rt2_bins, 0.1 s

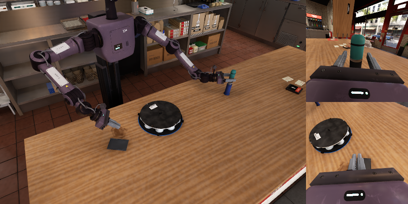R 536 -368 141, 51 57 -65, 73 -68 -2, 5. L 755 540 155, 77 64 7, 64 -77 1, 62. Base. Camera 1197 -748 928, -55 54 -64, 70 71 0

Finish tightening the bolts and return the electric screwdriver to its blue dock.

0 128 128 128 128 128 128 152 122 123 128 128 128 128 111 128 128 128
